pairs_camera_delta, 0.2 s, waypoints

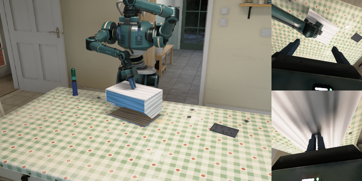R -13 -23 1584, 29 95 14, 58 -29 76, 7. L -39 -320 1481, 0 93 36, 94 12 -30, 110. Base. Camera 757, 0 -93 -36

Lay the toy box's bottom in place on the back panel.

R: position x=+0 y=-2 z=-1 grip=-7 | L: position x=+0 y=+0 z=+0
